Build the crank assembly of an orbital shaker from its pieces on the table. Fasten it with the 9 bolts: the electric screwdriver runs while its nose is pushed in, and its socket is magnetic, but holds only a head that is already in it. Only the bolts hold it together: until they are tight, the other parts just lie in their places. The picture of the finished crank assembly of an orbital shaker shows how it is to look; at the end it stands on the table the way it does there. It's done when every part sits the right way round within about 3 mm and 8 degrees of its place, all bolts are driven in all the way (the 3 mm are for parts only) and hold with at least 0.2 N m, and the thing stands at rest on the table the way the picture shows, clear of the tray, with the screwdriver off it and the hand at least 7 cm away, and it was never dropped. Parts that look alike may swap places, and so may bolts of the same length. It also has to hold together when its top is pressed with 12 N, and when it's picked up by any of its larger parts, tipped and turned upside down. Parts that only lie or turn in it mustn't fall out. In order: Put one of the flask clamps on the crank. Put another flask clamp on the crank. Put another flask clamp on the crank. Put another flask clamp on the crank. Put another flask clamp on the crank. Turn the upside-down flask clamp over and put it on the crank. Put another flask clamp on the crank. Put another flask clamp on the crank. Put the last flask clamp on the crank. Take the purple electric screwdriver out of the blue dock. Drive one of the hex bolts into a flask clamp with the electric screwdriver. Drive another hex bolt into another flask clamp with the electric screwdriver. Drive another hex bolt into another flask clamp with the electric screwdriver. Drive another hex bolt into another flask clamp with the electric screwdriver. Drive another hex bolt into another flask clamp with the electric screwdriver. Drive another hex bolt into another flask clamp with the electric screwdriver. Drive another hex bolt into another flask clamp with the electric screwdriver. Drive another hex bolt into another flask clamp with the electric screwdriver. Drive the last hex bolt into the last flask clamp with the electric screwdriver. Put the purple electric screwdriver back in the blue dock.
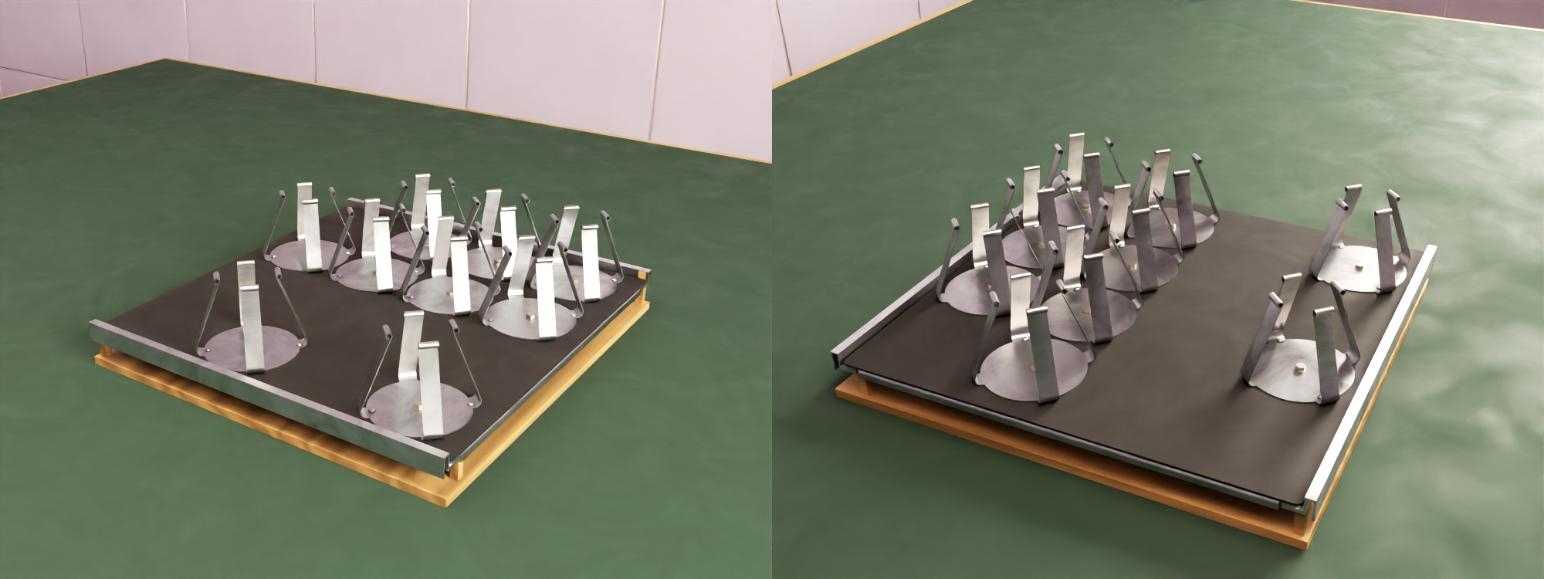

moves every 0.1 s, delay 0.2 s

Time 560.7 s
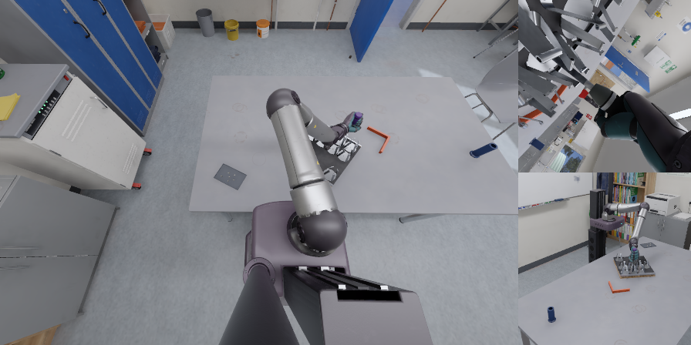C566 R629669390600507496503511599000t535564603i520537569m506535569r491531565l478530562e518596348

hold
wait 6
Rr499510489e492510500
hold
hold
Rm500509491
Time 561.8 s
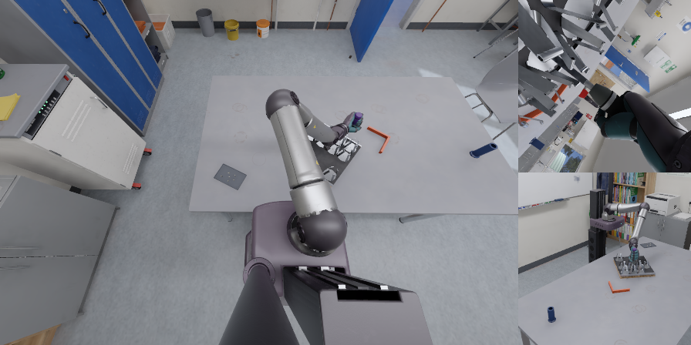C566 R630669390600507496504511599000t535564603i520537569m506535569r491531564l478530562e517597347

hold
Ri500508489r499510490
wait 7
R500500499
R500502499
R500504499
R500506499i501508488m499509491
R501507499
R501504499
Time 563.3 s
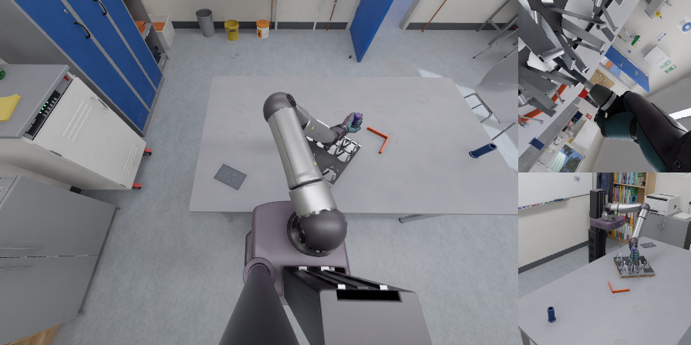C566 R629669390600507496503511599000t535564603i520537569m506535569r491531564l478530562e515600347

hold
hold
R501502498
hold
R501503498
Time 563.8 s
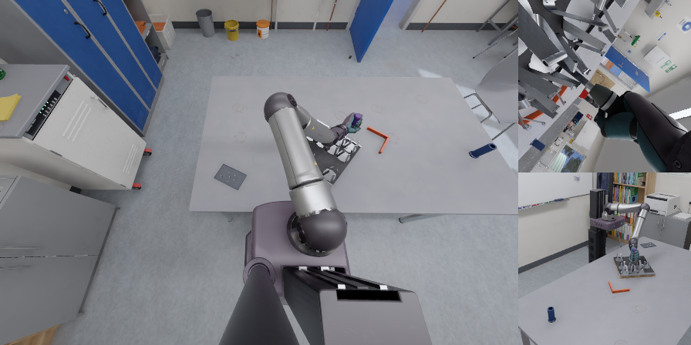C566 R630670390600508496503511599000t535564603i520537569m505535569r491531564l478530562e516600348

hold
hold
Rm500508491
R501502499
hold
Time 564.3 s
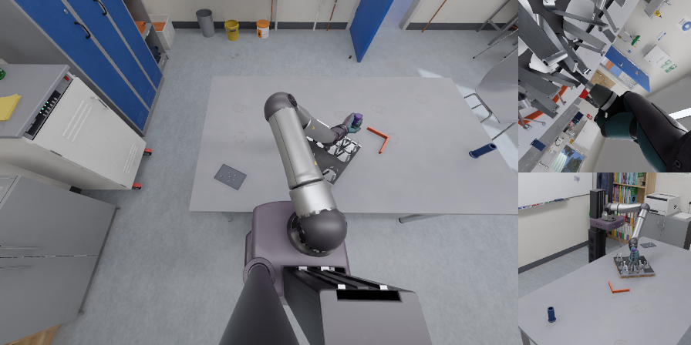C566 R630670390600508496503511599000t535564603i520537569m505535569r491531564l478530562e516600348

hold
R501503498
hold
hold
Ri502508489
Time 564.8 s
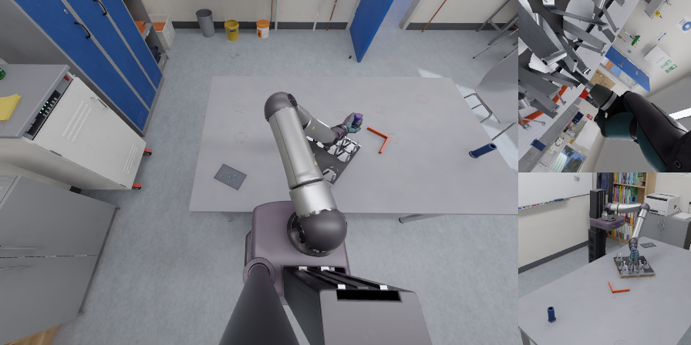C566 R630670390600508496503511599000t535564603i520537569m505535569r491531564l478530562e516599348

hold
Rm500508490
Rl500509485
Rr499510491
hold
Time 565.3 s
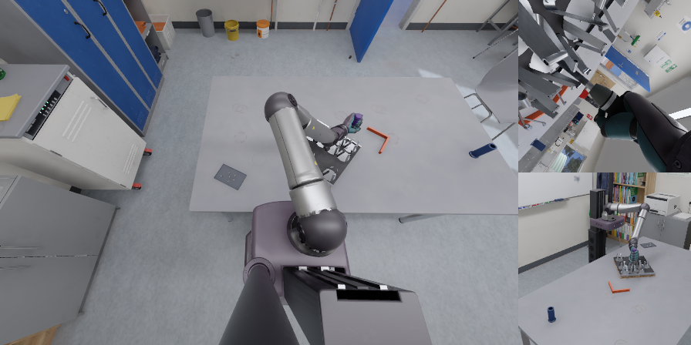C566 R630670390600508496503511599000t535564603i520537569m505535569r491531564l478530562e516600348

Ri501508489
hold
R500502499m500509491
hold
hold
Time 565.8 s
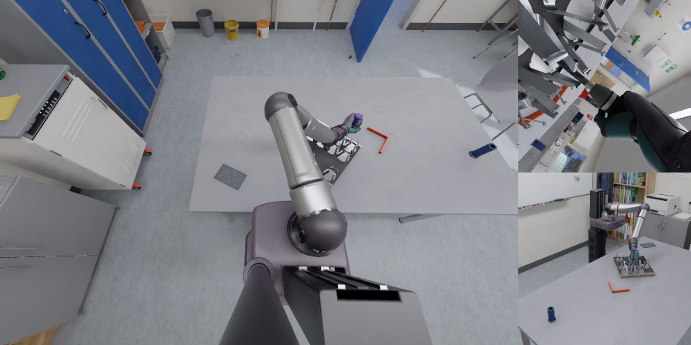C566 R630670390600508496503511599000t535564603i520537569m505535569r491531565l478530562e516600348

R501503499i500508488r499510490
hold
hold
hold
hold
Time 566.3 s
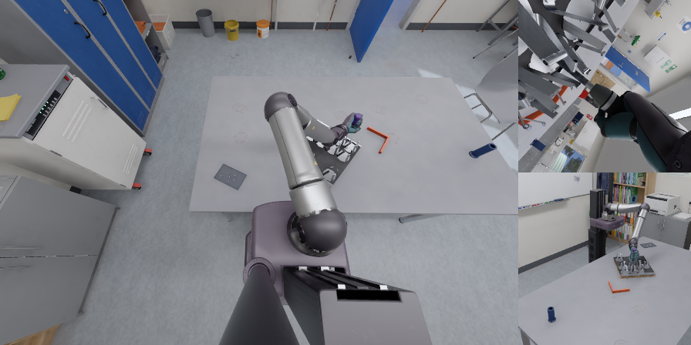C566 R630670390600508496503511599000t535564603i520537569m506535569r491531565l478530562e516600348

hold
hold
hold
hold
hold
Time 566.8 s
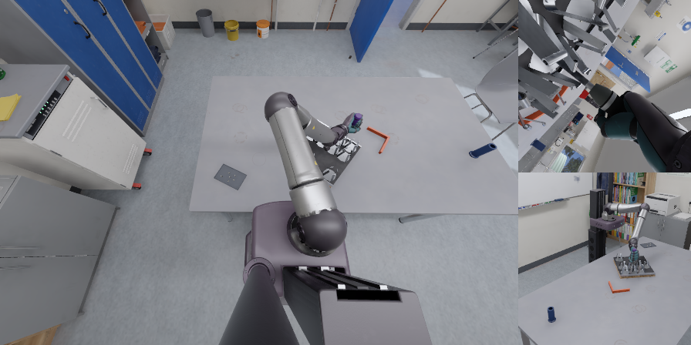C566 R630670390600508496503511599000t535564603i520537569m506535569r491531565l478530562e516600348

hold
Ri501508489
Re494512500
Rl501509486
hold
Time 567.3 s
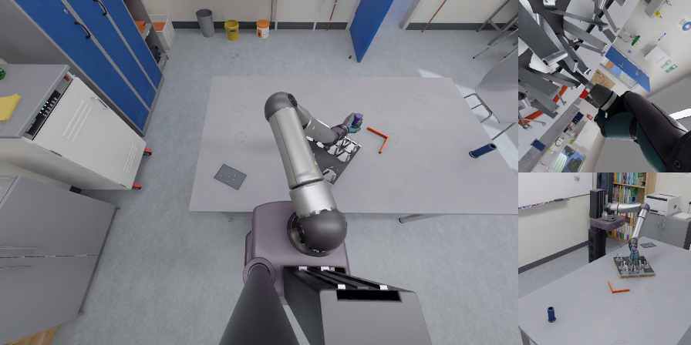C566 R630670390600508496503511599000t535564603i520537569m506535569r491531565l478530562e516600348

R500502498
R499501498
R499499499
R499498499
R499497499
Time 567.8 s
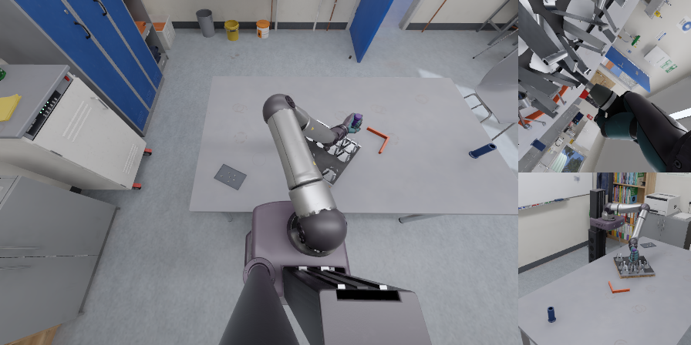C566 R630671390600508496503511599000t535564603i520537569m506535569r491531565l479530562e515601348

R500497499
R500496499
R500496499r498510490
Ri501507488
hold
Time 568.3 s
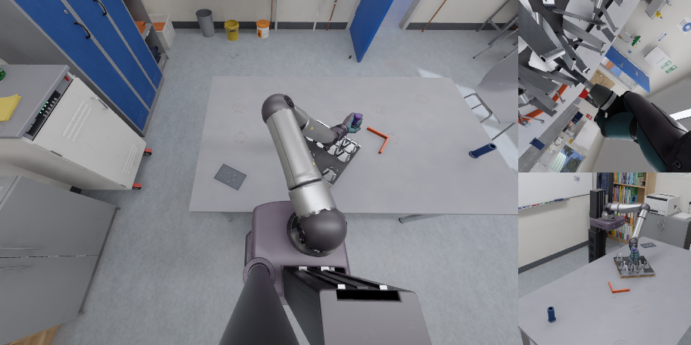C566 R629670390600507496503512599000t535564603i520537569m506535569r491531565l479530562e514601347

R500499499
R501500499l500509486
Rr499510490
hold
hold
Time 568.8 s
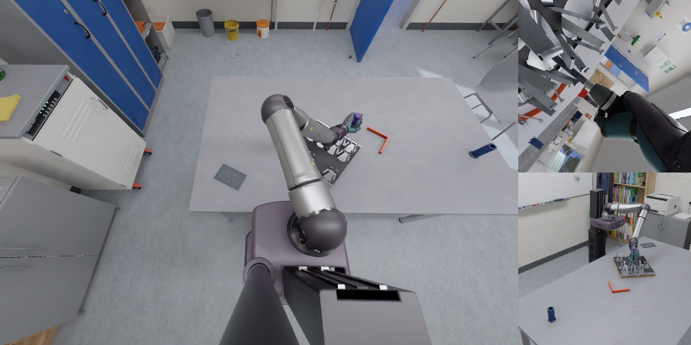C566 R629669390600506496504511599000t535564603i520537569m506535569r491531565l479530562e514601347

hold
hold
hold
hold
hold
hold
R500499499
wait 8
Rm499509491
hold
hold
hold
hold
hold
hold
Rm500509491
hold
hold
hold
hold
Rr499510489
hold
hold
hold
hold
hold
Rr499510490
hold
hold
hold
hold
hold
hold
hold
Rl500509487
hold
hold
hold
Ri500508488
hold
hold
hold
Rl500509486
hold
hold
hold
hold
hold
hold
hold
Ri501507488r498510490
hold
hold
hold
hold
Rr499510490
hold
hold
hold
Rm500508490
hold
hold
hold
hold
hold
Rm500509491
hold
hold
hold
hold
R500499500500498501500
R500499501500497501500
R501499501500495501500
R501499502500494500500
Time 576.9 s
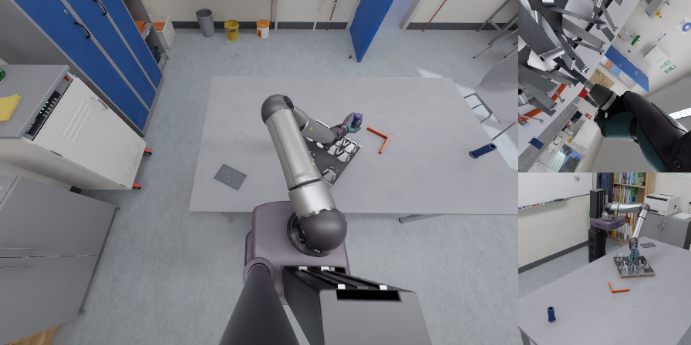C566 R629669390600506496503511599000t535564603i520537569m506535569r491531564l478530562e514601347

R501499502500493500500
R501499502500493501500l500509485
R501499501500494501500
R501499500501495501500r499510490
hold
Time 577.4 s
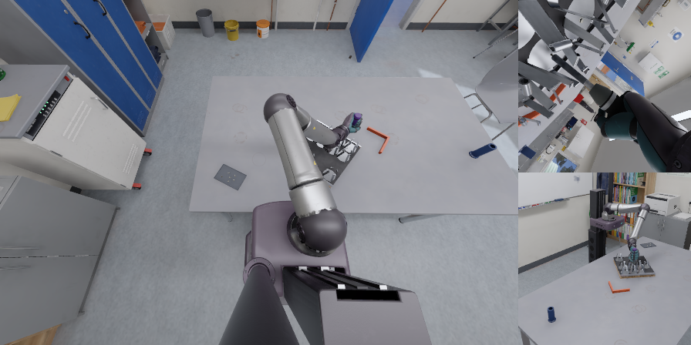C566 R629669391600506504495511599000t535564603i520537569m506535569r491531564l478530562e516601348

hold
hold
hold
hold
hold
hold
Rl501509486
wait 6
Ri501508489m499509491l500509486
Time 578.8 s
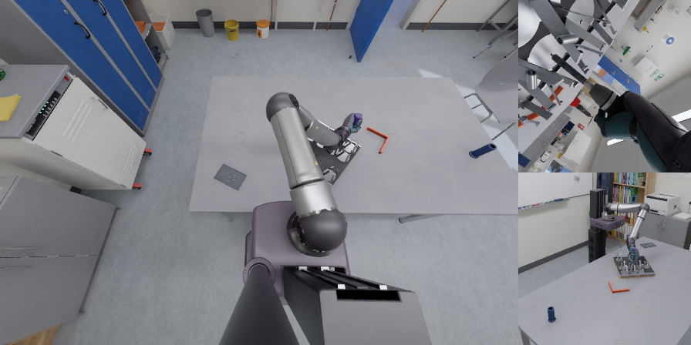C566 R629669391599506509491511599000t535564603i520537569m506535569r491531564l479530562e517600348

hold
hold
hold
hold
hold
hold
Rr499510491
hold
Rm500509491
hold
hold
Rr499510490
hold
hold
hold
Ri501507488
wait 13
R500500499
hold
R500501499
R500501499r498510490
R500502500
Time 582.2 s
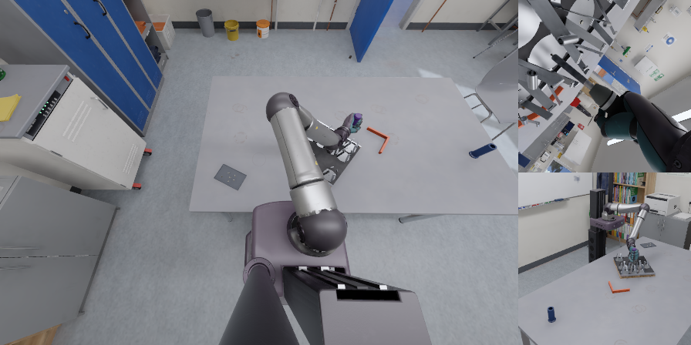C566 R629670391599506509491511599000t535564603i520537569m505535569r491531565l478530562e517600348

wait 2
R499501500
R501500499
R502500498
R503500497
hold
R500500497r499510489
R498499498
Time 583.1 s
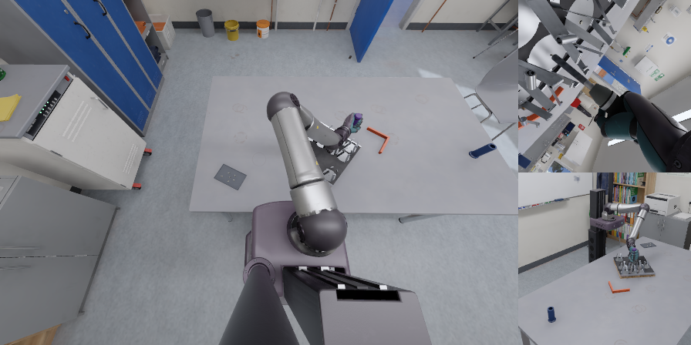C566 R630670392599507509491511599000t535564603i520537569m505535569r491531565l478530562e518600348

R497500499
hold
R500499500r499510490
R502500501
R503500501
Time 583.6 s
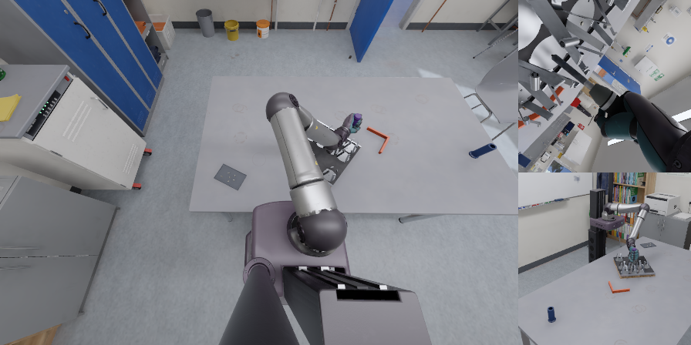C566 R629670391599507508491511599000t535564603i520537569m505535569r491531564l478530562e517600348

Ri500508488
R502499500
R501499499
hold
hold
hold
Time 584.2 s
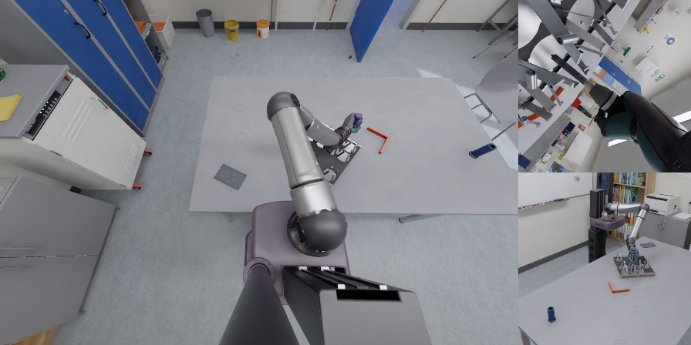C566 R630670392599507509490511599000t535564603i520537569m505535569r491531564l478530562e518600348

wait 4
Ri501508489m500508490
Re492511499
hold
hold
hold
Rm500509491
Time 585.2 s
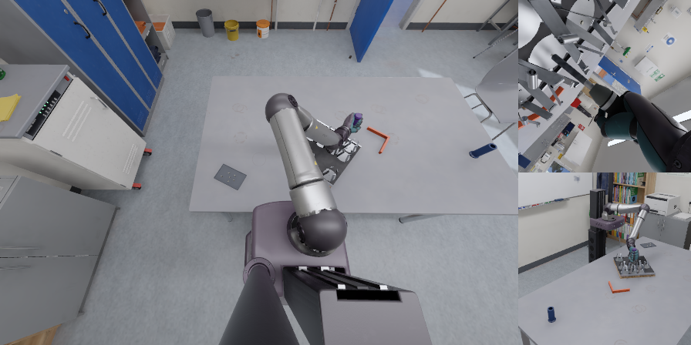C566 R630669392599507509490511599000t535564603i520537569m506535568r491531564l478530562e516601348

hold
hold
hold
hold
hold
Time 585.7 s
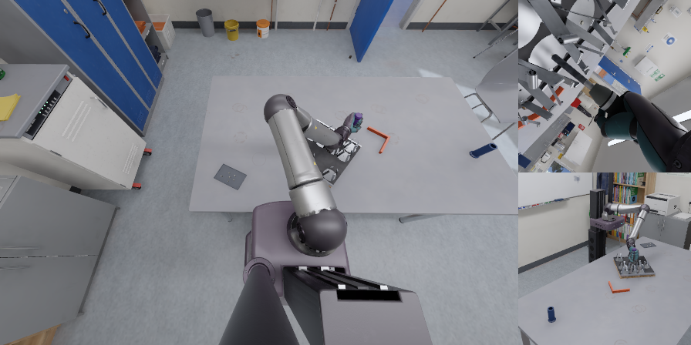C566 R630669392599507509491511599000t535564603i520537569m506535569r491531564l478530562e516602348

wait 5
Rr499510491
hold
hold
hold
hold
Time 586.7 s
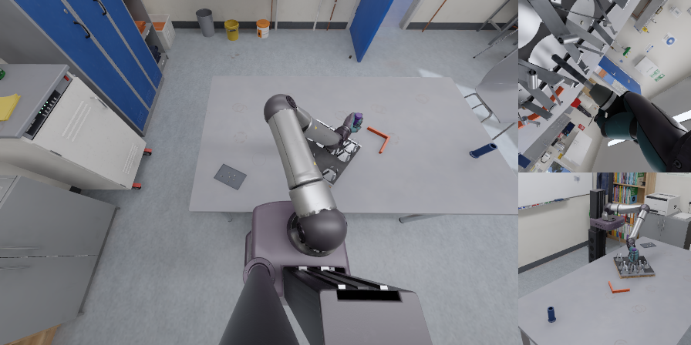C566 R630669392599507509491511599000t535564603i520537569m506535569r491531565l478530562e516602348

hold
hold
Rr499510490
hold
hold
hold
Rm499509492
Ri501507489
hold
hold
Rm500509491
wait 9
R500501499
R500503499
R500506499
R500507499
R501505499
hold
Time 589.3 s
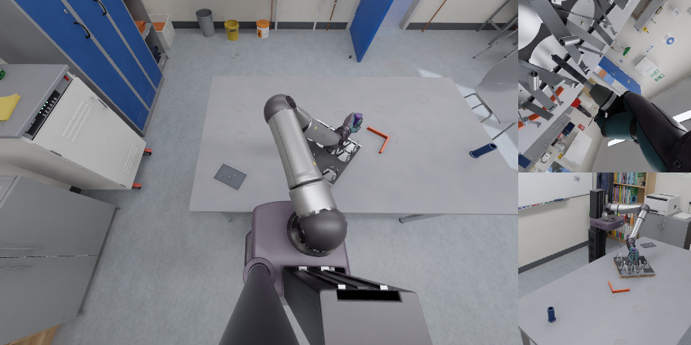C566 R630670392599507509491511599000t535564603i520537569m505535569r491531565l478530562e516602348

R501502499
hold
hold
R501502498
hold
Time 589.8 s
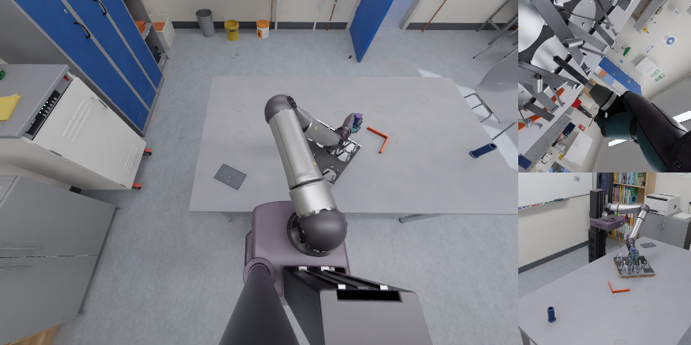C566 R630670392599508509490511599000t535564603i520537569m505535569r491531565l478530562e516602348

Rm500508490
hold
hold
hold
R501503499
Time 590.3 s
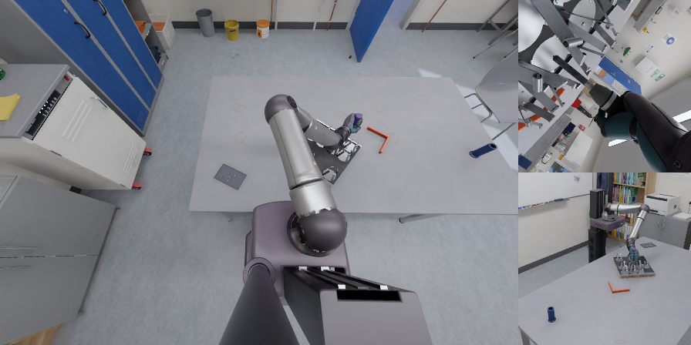C566 R630670392599508509490511599000t535564603i520537569m506535569r491531565l478530562e516602348

hold
hold
Rm500509491
hold
hold
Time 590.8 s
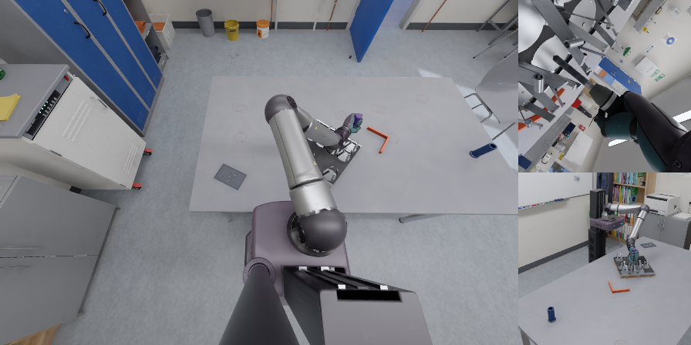C566 R630670392599508509490511599000t535564603i520537569m506535569r491531565l478530562e517602348

hold
hold
hold
hold
hold
